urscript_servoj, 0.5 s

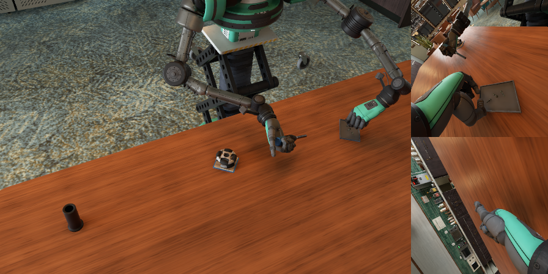R joints 20 32 -49 99 129 44 62, 580 -128 900, 87 29 41, 49 -33 -80, 0, tips 65 95 80, 22 46 78, 5 44 77, -11 41 74, -30 52 79. L joints 66 33 -69 49 106 -81 -98, 543 211 807, 0 -1 -100, 25 97 -1, 4, tips 17 -33 107, 18 -61 108, 7 -43 74, -10 -40 66, -22 -39 60. Torso joints 278. Base. Camera 1253 -804 1810, -63 32 -70, 44 90 2
servoj([0.3417, 0.5529, -0.8469, 1.7256, 2.2590, 0.7630, 1.0814]) # right
rq_move(255) # right
set_thumb([0.065, 0.095, 0.080]) # right
set_index([0.022, 0.046, 0.078]) # right
set_middle([0.005, 0.044, 0.077]) # right
set_ring([-0.011, 0.041, 0.074]) # right
set_little([-0.030, 0.052, 0.079]) # right
servoj([1.1538, 0.5756, -1.1968, 0.8523, 1.8572, -1.4131, -1.7166]) # left
rq_move(244) # left
set_thumb([0.017, -0.033, 0.107]) # left
set_index([0.018, -0.061, 0.108]) # left
set_middle([0.007, -0.043, 0.074]) # left
set_ring([-0.010, -0.040, 0.066]) # left
set_little([-0.022, -0.039, 0.060]) # left
set_torso([0.278])
set_base([0.000, 0.000, 0.0000])

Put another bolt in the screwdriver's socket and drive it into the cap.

servoj([0.3422, 0.5543, -0.8467, 1.7302, 2.2693, 0.7651, 1.0749]) # right
set_thumb([0.064, 0.096, 0.080]) # right
set_index([0.022, 0.046, 0.076]) # right
set_middle([0.005, 0.045, 0.074]) # right
set_ring([-0.011, 0.042, 0.072]) # right
set_little([-0.030, 0.053, 0.079]) # right
servoj([1.1248, 0.4714, -1.1905, 0.6537, 1.8400, -1.4006, -1.8456]) # left
rq_move(249) # left
set_thumb([0.017, -0.034, 0.106]) # left
set_index([0.018, -0.060, 0.108]) # left
set_middle([0.006, -0.043, 0.074]) # left
